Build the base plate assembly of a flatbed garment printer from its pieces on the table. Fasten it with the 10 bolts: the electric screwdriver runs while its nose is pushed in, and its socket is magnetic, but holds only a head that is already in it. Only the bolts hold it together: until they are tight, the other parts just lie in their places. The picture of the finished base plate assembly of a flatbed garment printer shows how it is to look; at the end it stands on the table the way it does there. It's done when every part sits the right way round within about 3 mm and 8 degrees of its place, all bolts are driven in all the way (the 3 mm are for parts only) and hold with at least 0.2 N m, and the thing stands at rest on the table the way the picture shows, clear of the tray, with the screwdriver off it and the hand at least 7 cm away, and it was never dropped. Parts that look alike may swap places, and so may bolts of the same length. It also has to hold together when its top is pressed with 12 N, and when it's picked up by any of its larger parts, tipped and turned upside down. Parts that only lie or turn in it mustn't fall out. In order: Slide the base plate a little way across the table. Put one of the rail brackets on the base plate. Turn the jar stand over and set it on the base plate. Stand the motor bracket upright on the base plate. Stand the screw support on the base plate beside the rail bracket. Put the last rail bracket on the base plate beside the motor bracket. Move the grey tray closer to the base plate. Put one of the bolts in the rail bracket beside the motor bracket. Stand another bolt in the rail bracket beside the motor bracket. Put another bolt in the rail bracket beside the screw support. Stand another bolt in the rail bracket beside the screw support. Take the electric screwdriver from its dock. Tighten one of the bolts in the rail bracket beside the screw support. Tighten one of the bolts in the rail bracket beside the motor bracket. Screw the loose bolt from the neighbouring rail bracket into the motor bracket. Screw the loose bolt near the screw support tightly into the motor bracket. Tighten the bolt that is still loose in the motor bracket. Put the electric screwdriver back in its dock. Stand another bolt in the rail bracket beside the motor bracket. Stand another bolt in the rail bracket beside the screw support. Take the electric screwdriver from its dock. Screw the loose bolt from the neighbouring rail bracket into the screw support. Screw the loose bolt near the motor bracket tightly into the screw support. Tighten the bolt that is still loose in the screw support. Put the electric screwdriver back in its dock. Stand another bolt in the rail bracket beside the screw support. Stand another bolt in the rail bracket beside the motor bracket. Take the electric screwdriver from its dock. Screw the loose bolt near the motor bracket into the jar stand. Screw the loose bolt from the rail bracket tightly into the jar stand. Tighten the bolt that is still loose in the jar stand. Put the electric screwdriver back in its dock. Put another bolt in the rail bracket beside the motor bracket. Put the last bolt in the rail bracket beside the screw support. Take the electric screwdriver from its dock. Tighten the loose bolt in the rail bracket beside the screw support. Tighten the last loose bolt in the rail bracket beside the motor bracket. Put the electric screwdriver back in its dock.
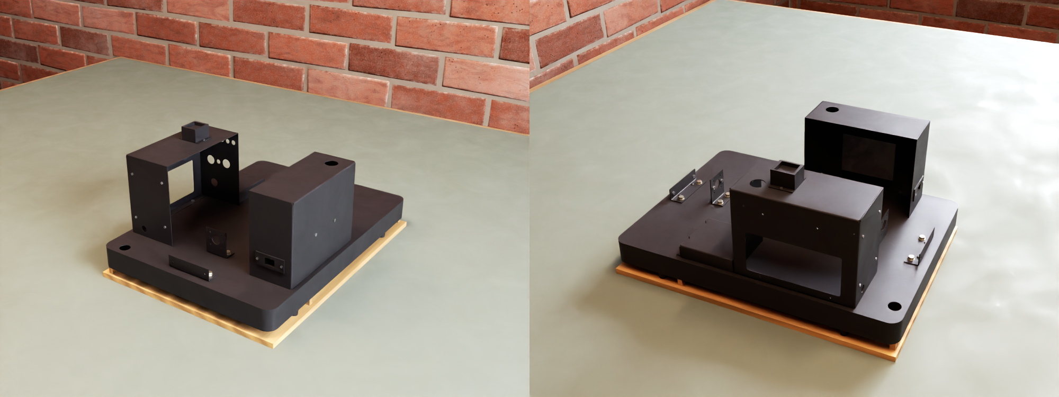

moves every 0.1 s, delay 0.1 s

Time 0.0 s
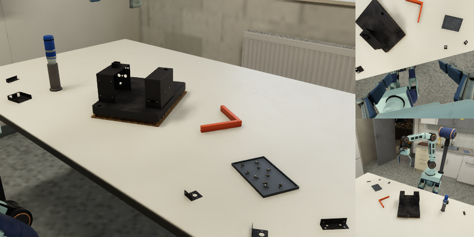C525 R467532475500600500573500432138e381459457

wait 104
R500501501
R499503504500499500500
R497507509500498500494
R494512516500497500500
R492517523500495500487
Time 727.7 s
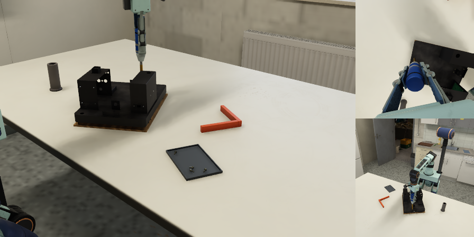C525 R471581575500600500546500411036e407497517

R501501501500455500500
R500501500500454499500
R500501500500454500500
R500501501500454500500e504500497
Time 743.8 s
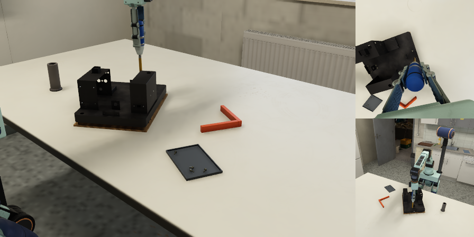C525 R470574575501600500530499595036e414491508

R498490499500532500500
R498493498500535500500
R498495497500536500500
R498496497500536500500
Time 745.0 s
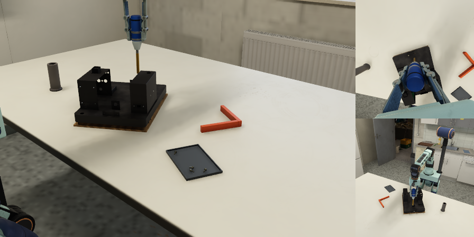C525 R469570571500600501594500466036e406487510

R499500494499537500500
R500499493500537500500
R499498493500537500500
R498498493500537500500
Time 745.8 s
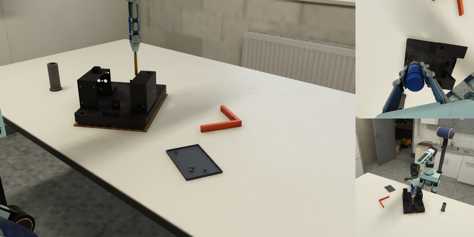C525 R467570565500600500510500400036e399485511

R498500495500520500500
R499500497500512500500
R499499499499506500500
hold
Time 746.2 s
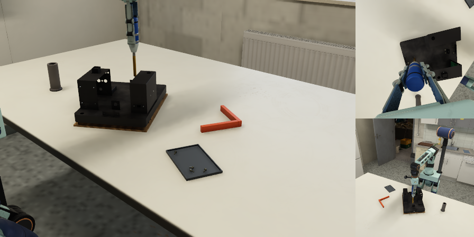C525 R466570564500600500483500401036e398484511

hold
hold
hold
hold
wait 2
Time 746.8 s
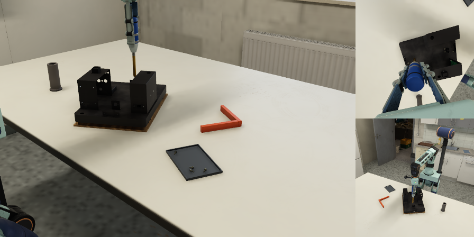C525 R466570564500600500483500402036e398484511

R500499500501501500500
hold
R500498499500500500500
hold
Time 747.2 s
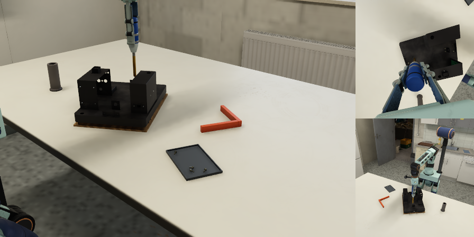C525 R466570564500600500482500402036e398484511

R500499500
hold
hold
R499503500
R499507499
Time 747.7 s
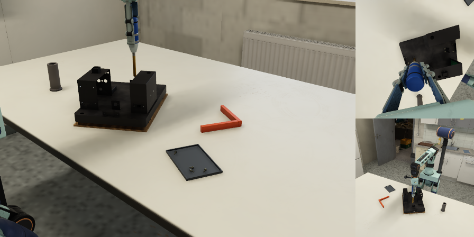C525 R466571564500600500482500402036e398484511

R499513499
R499516500
R500515501
R500511501
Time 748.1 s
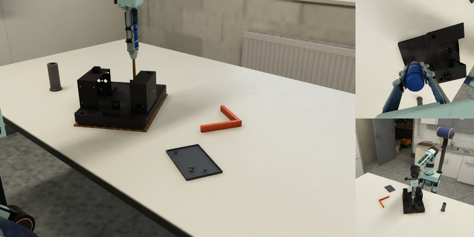C525 R466578564500600500482500402036e398486512

R501505501
R500502501
R500500501
hold
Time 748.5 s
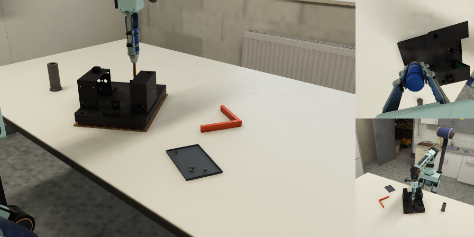C525 R466580564500600500482500402036e399486513

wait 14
R500499500
hold
hold
R500499500
hold
hold
R500499500
hold
hold
hold
R500501500e497503503
R500502500
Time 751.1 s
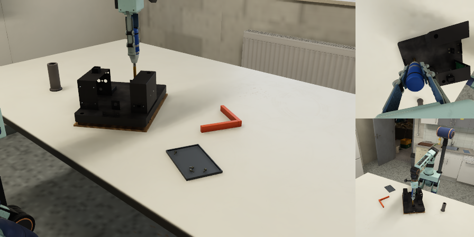C525 R466580564500600500482500402036e398487514

R499502500
hold
hold
hold
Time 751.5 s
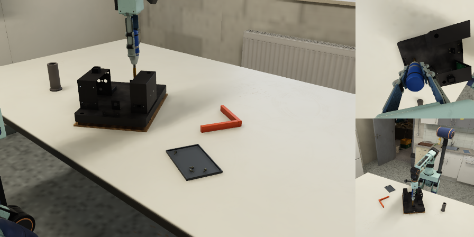C525 R466581564500600500482500402036e398487514

hold
hold
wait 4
R501498500
hold
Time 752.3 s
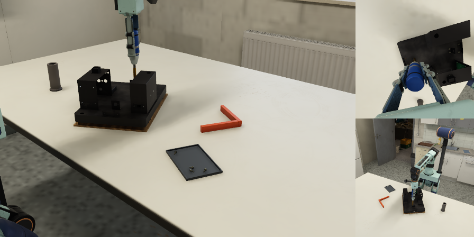C525 R466581564500600500482500402036e398487514

hold
hold
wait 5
R500498499
hold
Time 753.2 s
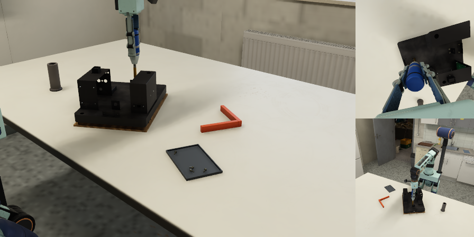C525 R467581564500600500482500402036e398487514

hold
hold
hold
hold
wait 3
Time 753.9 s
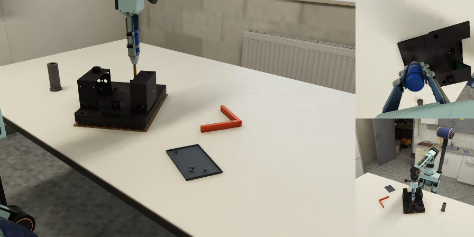C525 R467580564500600500482500402036e398487514

R499499500
hold
R500499500
hold
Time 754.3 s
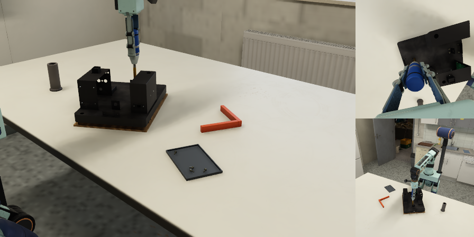C525 R466581564500600500482500402036e398487514

hold
hold
hold
hold
hold
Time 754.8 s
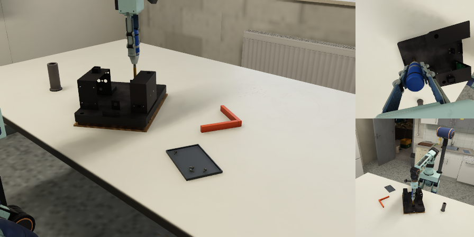C525 R467581564500600500482500402036e398487514

R500500500
R500502500e500505499
R500503500
hold
hold
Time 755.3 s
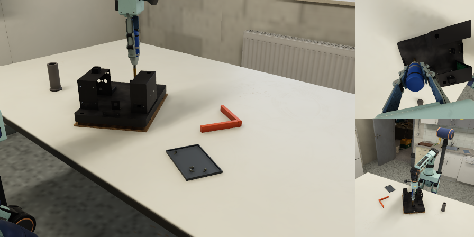C525 R467581564500600500482500402036e398489514

hold
hold
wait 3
R500501500
R500502500
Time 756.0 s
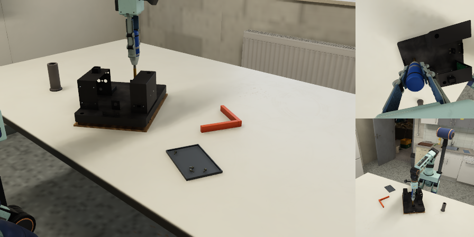C525 R467581564500600500482500402036e398489514

R500504500
R500505500
hold
R499504500
hold
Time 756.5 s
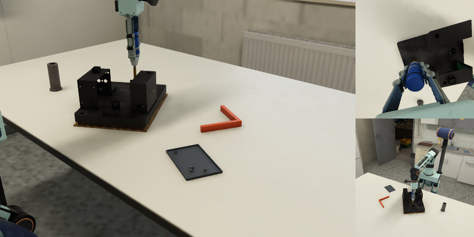C525 R466582564500600500482500402036e398489514

R500503500
hold
hold
hold
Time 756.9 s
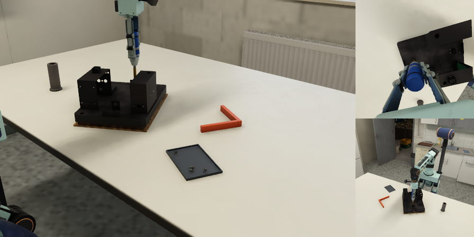C525 R466582564500600500482500402036e398489514

hold
hold
hold
hold
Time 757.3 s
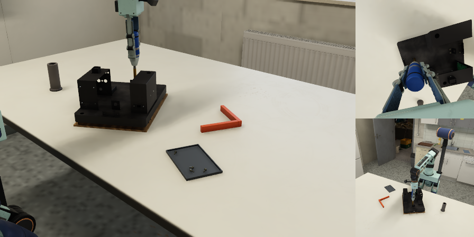C525 R466582564500600500482501402036e398489514

hold
hold
R500499500
R500495500e499493501
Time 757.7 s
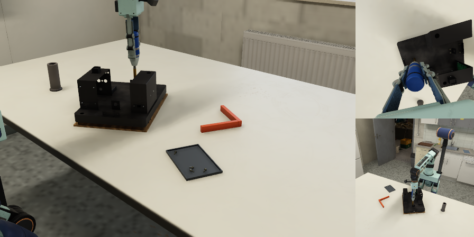C525 R466582564500600500482500402036e398489514

R500493500
R500492500
hold
hold
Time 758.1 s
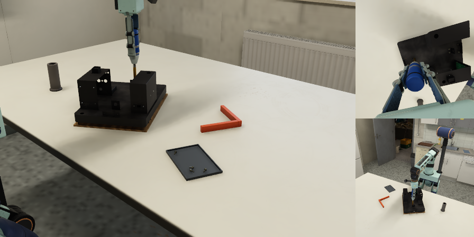C525 R466580564500600500482500402036e398487514

R500499500
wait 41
R500498500
R499494500
R499490499
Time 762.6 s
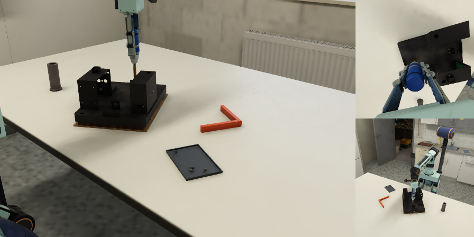C525 R466579564500600500482500402036e398487514

R499486493
R500485484
R499487473
R497490463
